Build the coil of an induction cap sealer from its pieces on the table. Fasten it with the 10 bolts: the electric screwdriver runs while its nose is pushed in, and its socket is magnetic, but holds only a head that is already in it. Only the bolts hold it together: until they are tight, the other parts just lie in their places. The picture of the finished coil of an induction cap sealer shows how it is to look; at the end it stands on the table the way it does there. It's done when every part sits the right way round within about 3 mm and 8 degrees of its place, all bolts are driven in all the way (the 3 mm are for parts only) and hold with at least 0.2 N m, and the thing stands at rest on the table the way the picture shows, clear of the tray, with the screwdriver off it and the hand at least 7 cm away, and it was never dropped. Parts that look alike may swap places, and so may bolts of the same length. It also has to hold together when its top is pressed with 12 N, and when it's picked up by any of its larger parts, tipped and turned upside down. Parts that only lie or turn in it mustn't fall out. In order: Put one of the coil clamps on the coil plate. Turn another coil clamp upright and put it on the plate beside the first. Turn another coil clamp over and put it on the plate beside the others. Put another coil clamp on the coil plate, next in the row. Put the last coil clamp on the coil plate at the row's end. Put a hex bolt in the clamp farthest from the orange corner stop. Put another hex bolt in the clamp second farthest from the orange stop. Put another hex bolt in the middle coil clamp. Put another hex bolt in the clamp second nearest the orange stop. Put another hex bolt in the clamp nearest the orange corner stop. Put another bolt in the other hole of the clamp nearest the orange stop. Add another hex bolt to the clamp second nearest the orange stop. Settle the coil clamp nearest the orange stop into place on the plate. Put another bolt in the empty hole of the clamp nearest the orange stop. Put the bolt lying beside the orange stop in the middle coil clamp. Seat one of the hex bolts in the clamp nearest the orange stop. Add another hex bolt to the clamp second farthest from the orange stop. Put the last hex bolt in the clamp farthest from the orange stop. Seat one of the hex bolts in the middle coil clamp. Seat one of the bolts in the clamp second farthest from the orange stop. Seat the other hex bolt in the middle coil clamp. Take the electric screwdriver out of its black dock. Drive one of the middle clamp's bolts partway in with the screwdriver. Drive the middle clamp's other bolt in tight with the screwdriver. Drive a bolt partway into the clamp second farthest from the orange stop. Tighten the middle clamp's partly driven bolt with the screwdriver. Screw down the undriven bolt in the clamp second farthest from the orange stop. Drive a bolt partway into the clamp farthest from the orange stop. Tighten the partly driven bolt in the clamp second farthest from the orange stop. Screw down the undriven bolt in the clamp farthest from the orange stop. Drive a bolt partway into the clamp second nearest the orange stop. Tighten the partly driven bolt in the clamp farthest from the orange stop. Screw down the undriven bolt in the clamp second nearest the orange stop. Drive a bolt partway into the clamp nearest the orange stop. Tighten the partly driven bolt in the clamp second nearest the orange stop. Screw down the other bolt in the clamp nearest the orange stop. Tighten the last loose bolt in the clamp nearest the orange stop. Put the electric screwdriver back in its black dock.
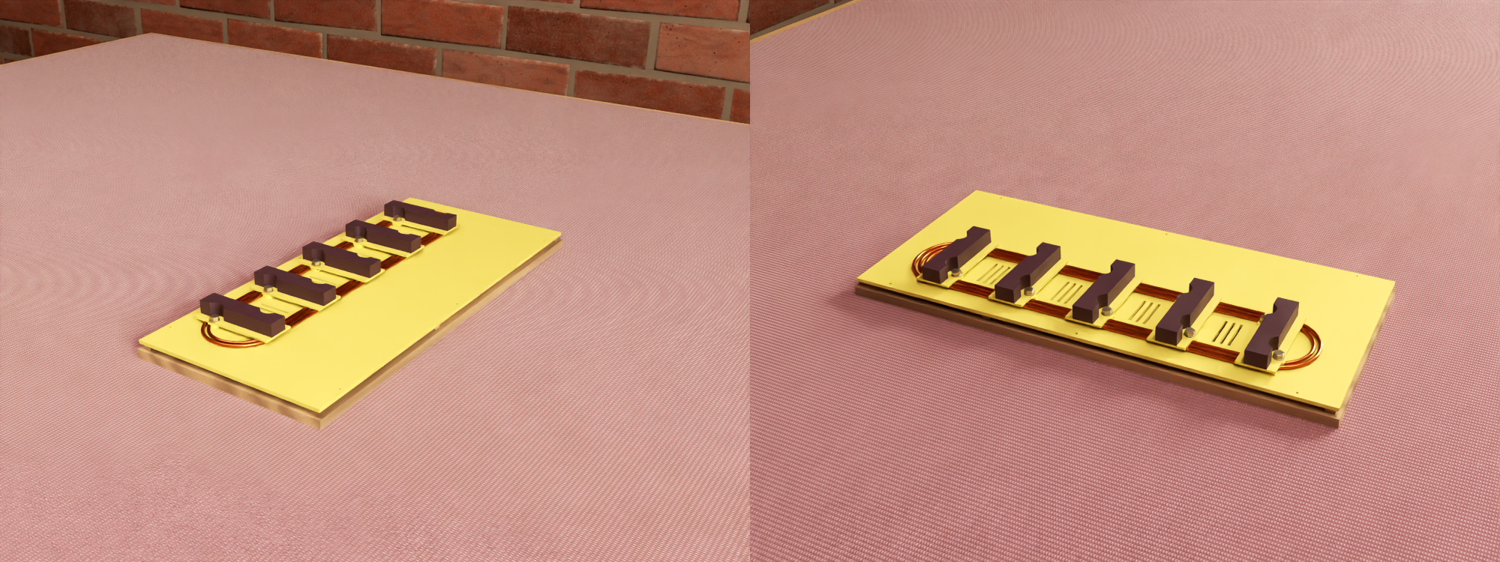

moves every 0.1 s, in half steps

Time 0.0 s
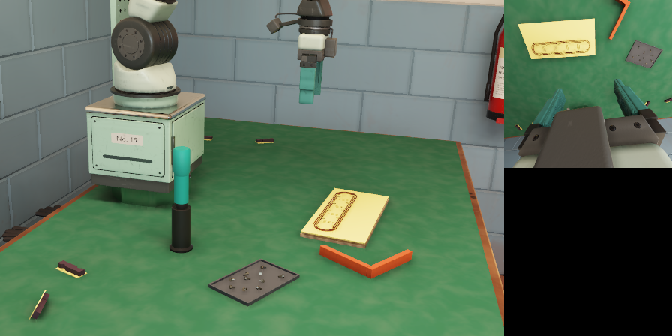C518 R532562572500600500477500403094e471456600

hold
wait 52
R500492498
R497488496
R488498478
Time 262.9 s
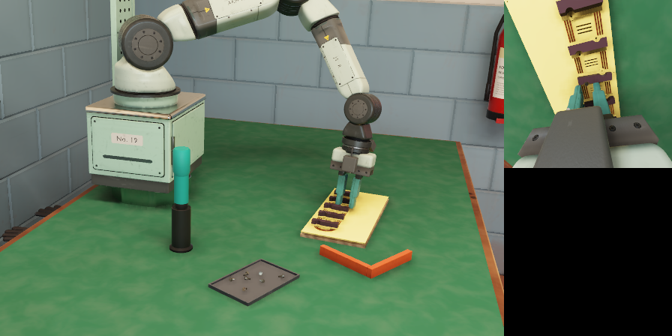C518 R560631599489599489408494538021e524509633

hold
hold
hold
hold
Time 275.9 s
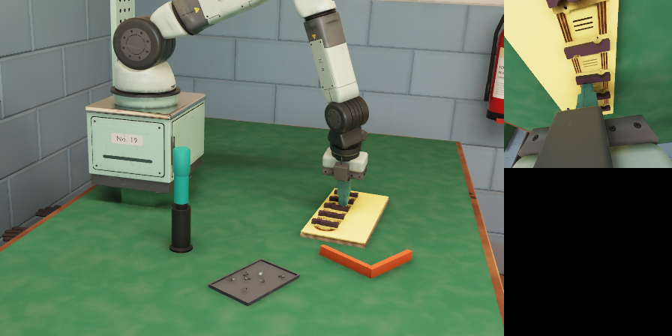C518 R559630599509597522406500535000e520499598

hold
hold
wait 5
R500502502
hold
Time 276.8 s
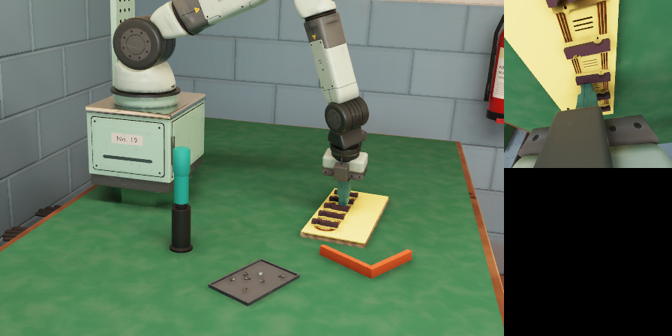C518 R559630599509597522406500535000e520500598

R499502504
hold
R501502504
hold
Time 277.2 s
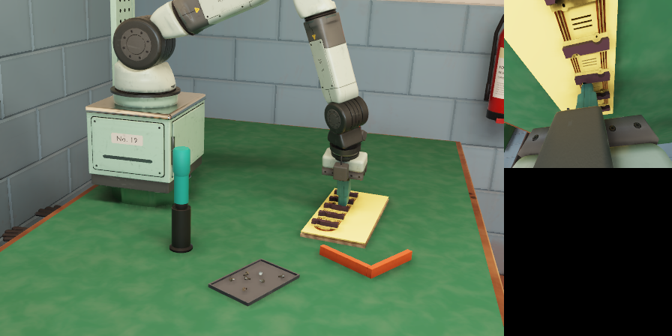C518 R559630600509597522406500535000e520499598

hold
R500500500
R500498500
R500496502
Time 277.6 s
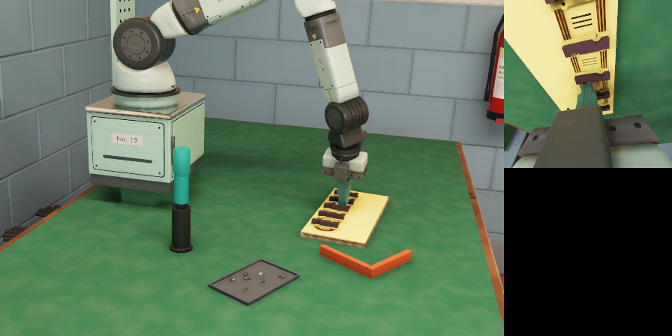C518 R559630600508597522406500535000e520499598

R500494502
R500494500
R502494500500500500525
R506496499
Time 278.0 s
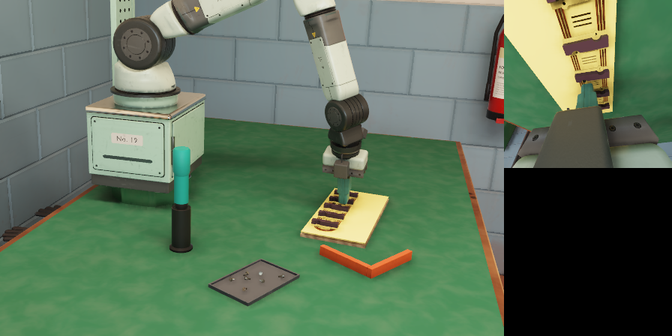C518 R559628600509597522406500535000e519498599

R507498497
hold
R502500500
hold
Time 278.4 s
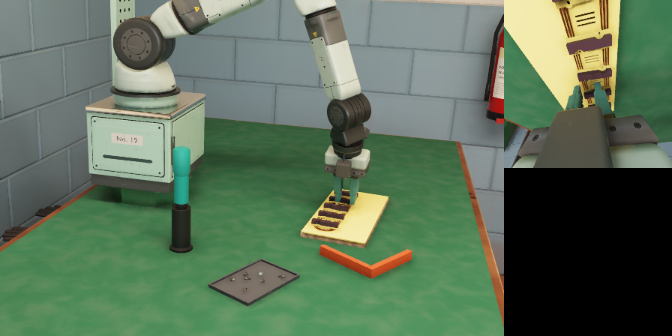C518 R560628599509597522406500535025e519499599

hold
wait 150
R500498500
R500490498
R492484489
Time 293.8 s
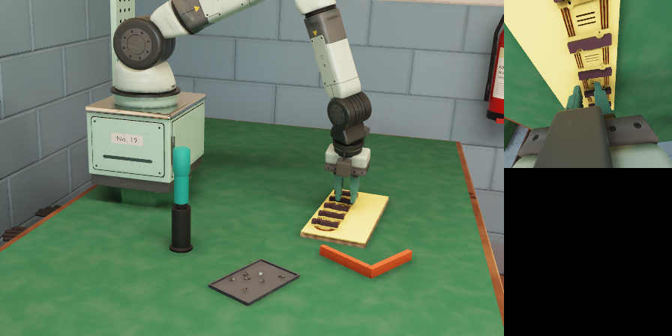C518 R560627599509597522406500535025e519498599

R477480466502500500500
R463482442506502499500
R456486427509502496500
R454490419511502496500
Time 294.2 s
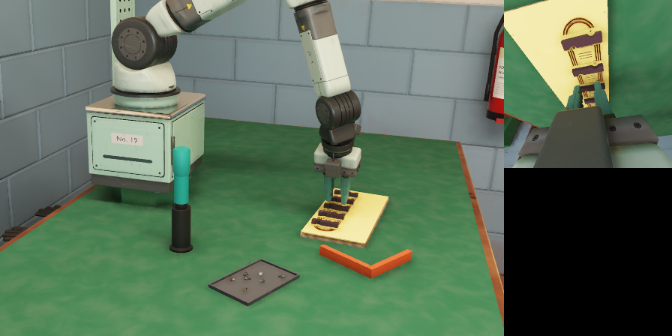C518 R552623586511596527407500536025e514494588

R454494419513502495500
R452496415513504495500
R454498417513504495500
R453500413513502495500
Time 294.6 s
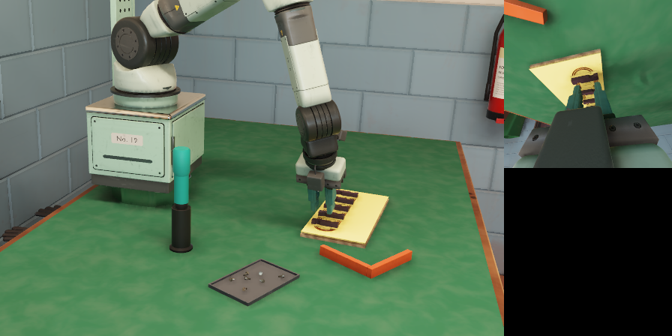C518 R542622567515592536408500539025e505495569

R454498417513502494500
R452498417513504494503
R450500418513504495500
R450500418513502495497
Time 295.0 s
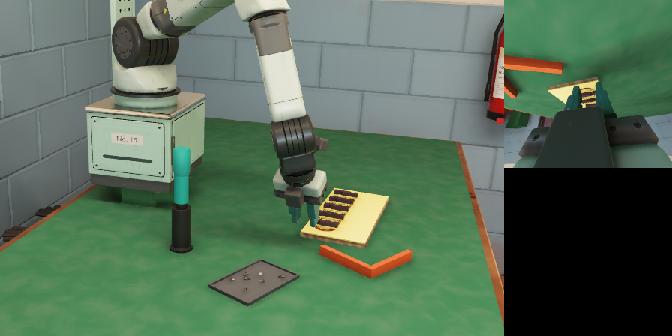C518 R531622549520587545409500541028e495499555

R453500421515502493500
R452502417515504493500
R452502419513504494500
R452502419513502494500
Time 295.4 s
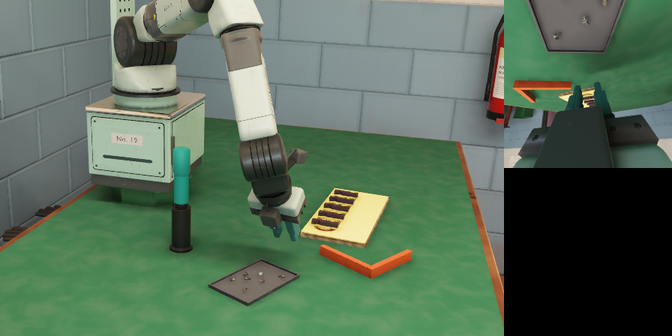C518 R520622531525581553410500543024e485506543

R450504418513502495500
R451506422513504494500
R450510420513504494500
R452516419511504494500
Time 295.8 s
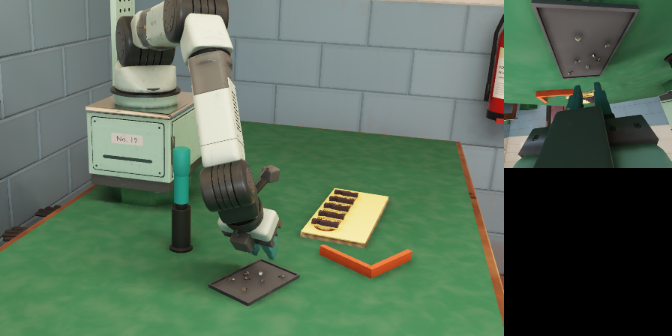C518 R509624514530574560411500545024e475519533

R453522423509502496500
R457530433507502497500
R476534460
R490532481
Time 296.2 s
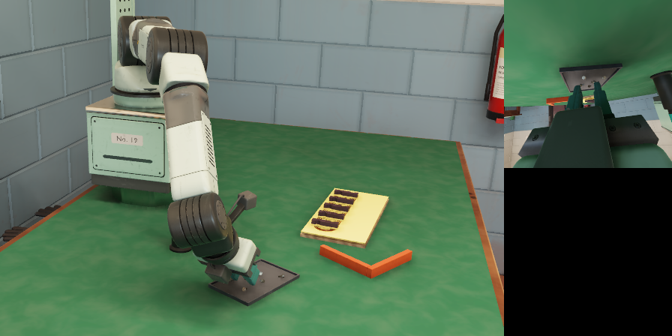C518 R502630502532570563411500546024e467537527

R499522494
R500512498
hold
R500502500
hold
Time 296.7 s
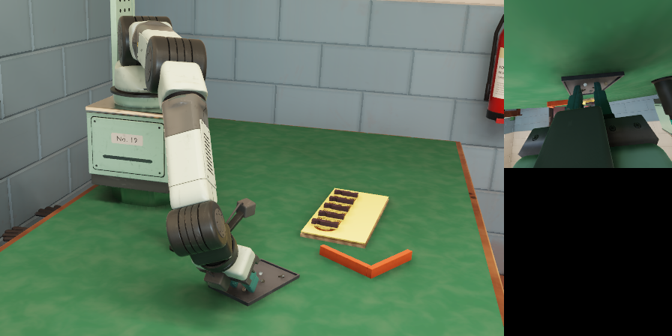C518 R502632501532571563411500546024e467541527

hold
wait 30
R502500500
R504500499
hold
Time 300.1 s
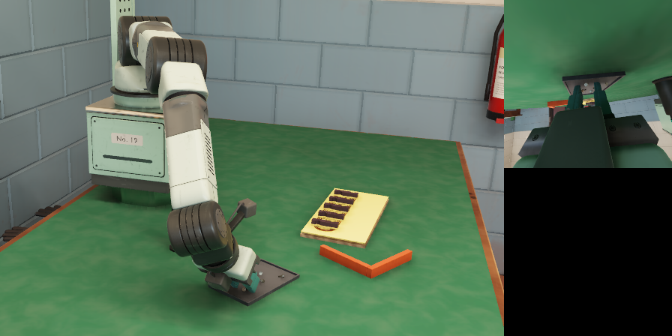C518 R502632501532571563411500546024e467541527

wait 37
R500500500500500500493
hold
hold
hold
R500500500500500500493
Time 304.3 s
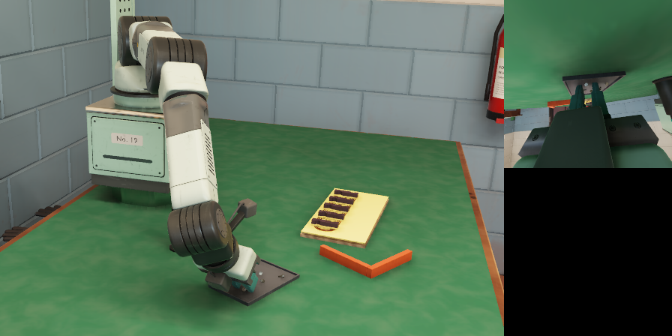C518 R502632501532571563411500546017e467541527

hold
R500500500500500500497
hold
R500500500500500500497
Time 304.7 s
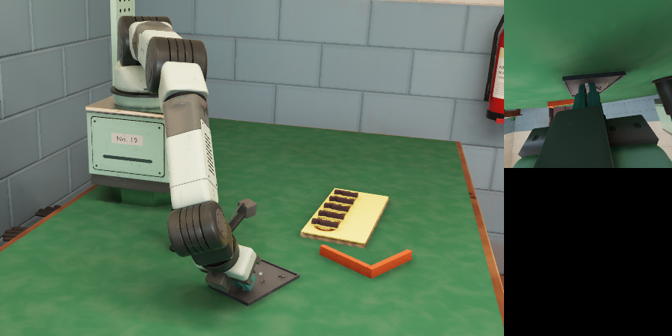C518 R502632501532571563411500546007e467541527

hold
R500498500
R502494500500506500500
R502492500500514500500
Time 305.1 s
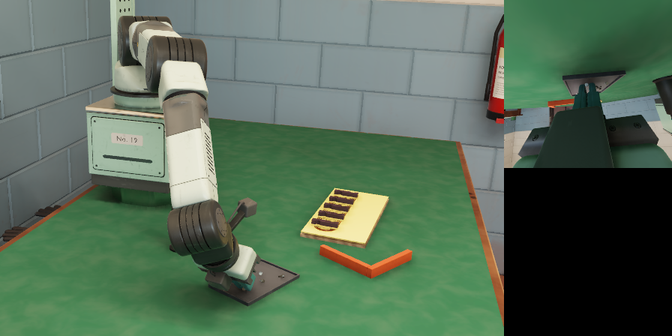C518 R502632501533571562412500547006e467540527

R502492500500528500500
R502496500500536500500
R502502500500540500500
R502506500500534500500
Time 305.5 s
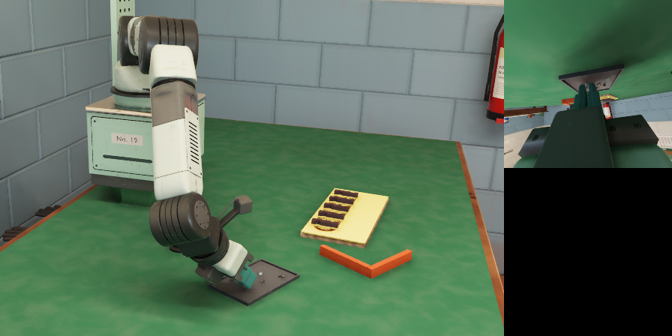C518 R503631501548571552426500568006e463531526

R502506498500518500500
R502506498
hold
hold
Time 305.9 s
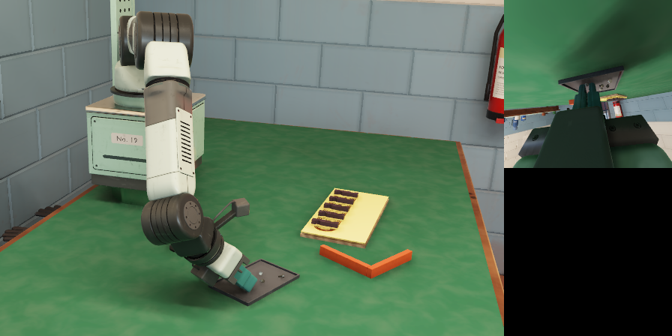C518 R503632501552571548432500573006e462530526

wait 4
R500500500500500500518
hold
hold
hold
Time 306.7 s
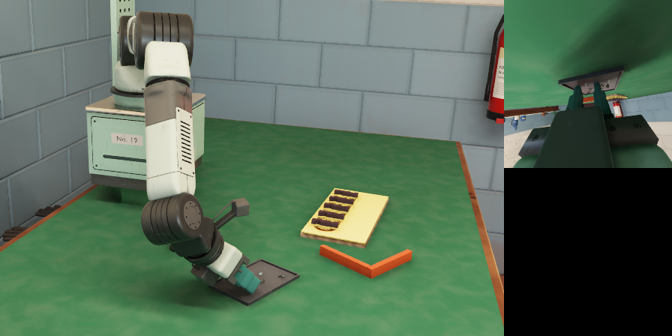C518 R503632501552571548432500573024e462530526

hold
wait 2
R500500500503500495500
R498498500508500490500
R496498499515500483500
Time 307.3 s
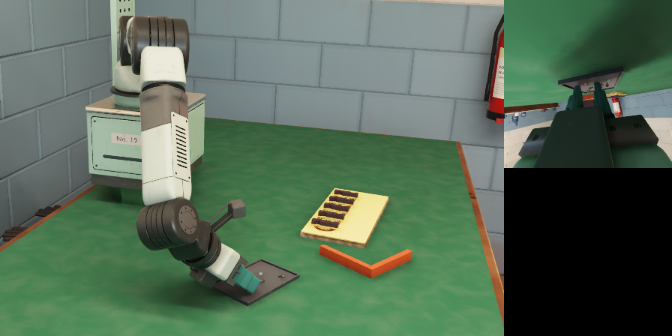C518 R503632501555566551432500573024e460532525

R497498496520500478500
R500498498522500478500
R498498498522500478500
R498498498519500480500
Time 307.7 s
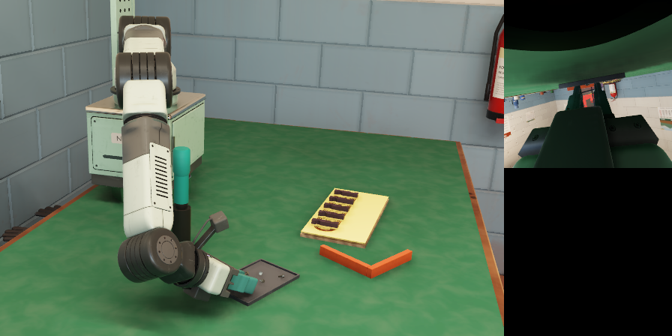C518 R502632500564547561432500573024e454547524

R498498498514500485500
hold
R500502500504502497500
hold
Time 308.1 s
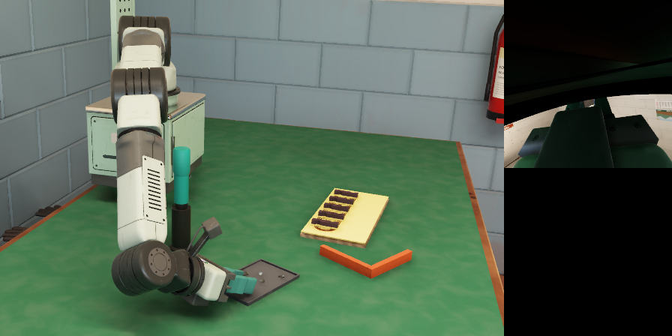C518 R502631500567540562432499573024e452554524

R500500500500500500500
R500500500
hold
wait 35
R500500498
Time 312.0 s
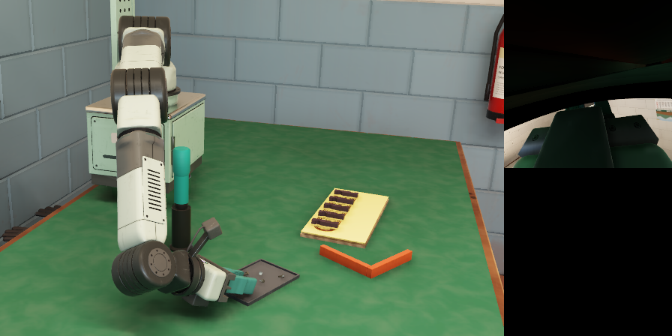C518 R502632500567541562432500573024e452554524

hold
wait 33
R500500500500500500483
hold
hold
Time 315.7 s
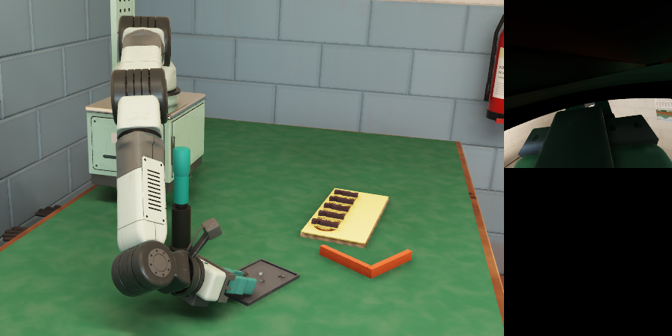C518 R502632500567541562432500573022e452555524

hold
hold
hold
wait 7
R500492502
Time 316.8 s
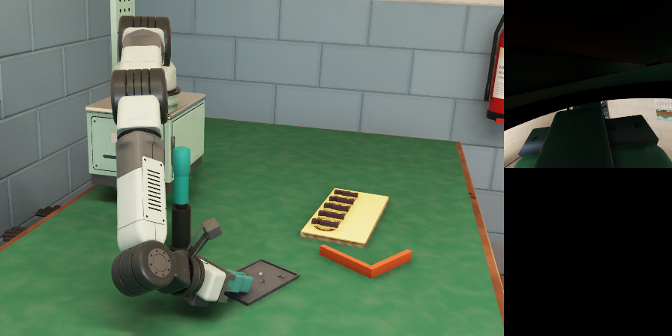C518 R502631500567541562432500573006e452555524

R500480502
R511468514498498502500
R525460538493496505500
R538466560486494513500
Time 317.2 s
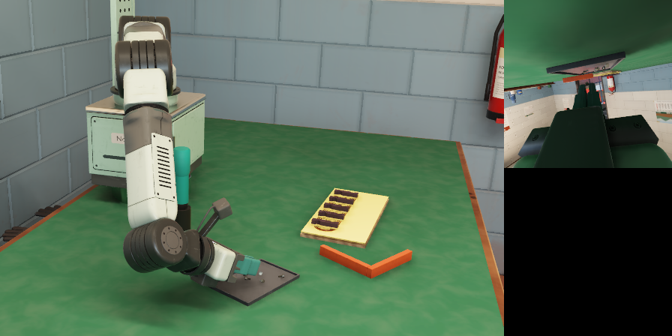C518 R506624506564545562431500572006e454542524

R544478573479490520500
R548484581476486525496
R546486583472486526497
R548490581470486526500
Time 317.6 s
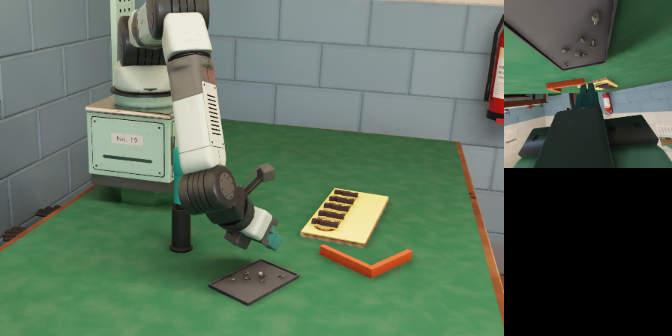C518 R516621523549567556424500565000e467517530

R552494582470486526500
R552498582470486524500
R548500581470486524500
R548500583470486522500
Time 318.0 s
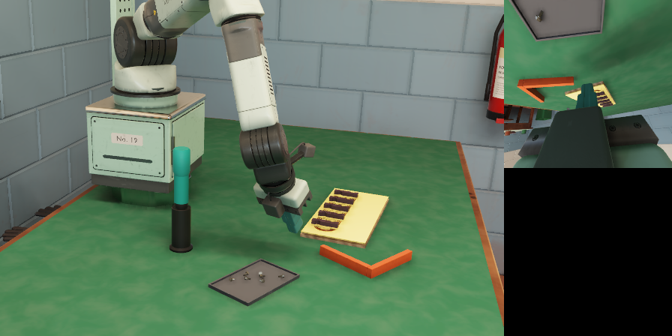C518 R527621541529586543418500557000e485501546

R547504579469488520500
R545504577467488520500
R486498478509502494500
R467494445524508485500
